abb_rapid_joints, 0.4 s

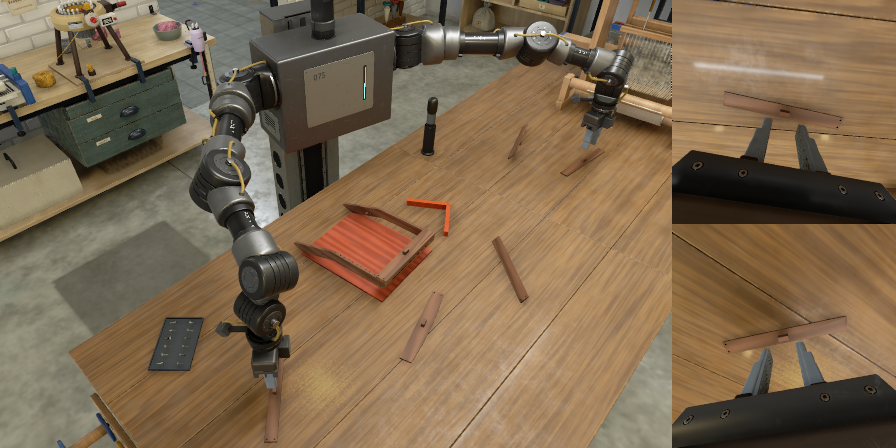R joints 94 33 -122 43 -71 24 43, 638 -480 71, 0 0 -100, -87 50 0, 34. L joints 96 62 -133 33 -70 33 72, 415 777 78, -1 0 -100, -12 99 0, 34. Torso joints 678. Base. Camera 1226 -648 1008, -65 37 -66, 51 86 -3
T_ROB_R: MoveAbsJ [93.5,32.7,-122.1,42.8,-70.6,23.9,43.3], vmax, fine, tool0;
T_ROB_R: g_MoveTo 33.7;
T_ROB_L: MoveAbsJ [95.9,62.5,-133.0,32.7,-70.1,32.8,72.0], vmax, fine, tool0;
T_ROB_L: g_MoveTo 33.6;
Set_torso [678.4];
Set_base [0.0,0.0,0.0];

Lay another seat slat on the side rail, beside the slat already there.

T_ROB_R: MoveAbsJ [93.7,32.6,-122.2,42.6,-70.8,24.1,43.2], vmax, fine, tool0;
T_ROB_L: MoveAbsJ [93.7,62.2,-132.4,32.1,-68.2,33.6,72.9], vmax, fine, tool0;
Set_base [0.2,0.0,0.0];
